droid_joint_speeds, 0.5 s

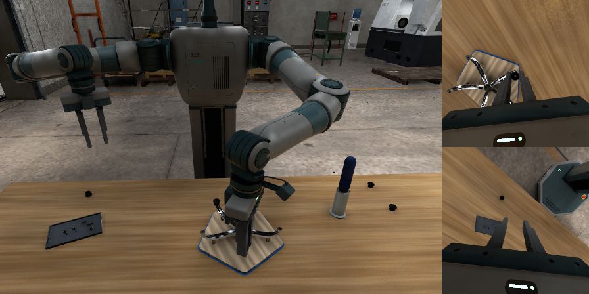R joints 80 75 -70 136 -85 99 -149, 405 -371 218, 0 1 -100, -50 87 0, 40. L joints 80 15 -86 66 -99 87 -64, 728 79 86, 0 0 -100, 91 -42 0, 22. Torso joints 682. Camera 1173 22 586, -89 1 -46, 2 100 -1

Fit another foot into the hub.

[0.00, 0.00, 0.00, 0.00, 0.00, 0.00, 0.00, 0.69, -0.02, 0.01, -0.01, 0.00, -0.01, -0.02, -0.01, 0.92, 0.000]
